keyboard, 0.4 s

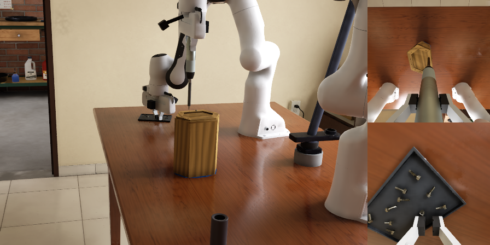R -98 606 2070, 0 100 0, 66 0 -75, 10. L 30 207 1528, -1 100 0, -25 0 97, 31. Camera 626, 1 29 96, 100 -3 0

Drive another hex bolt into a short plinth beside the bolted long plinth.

R> a1 r5 L> x10
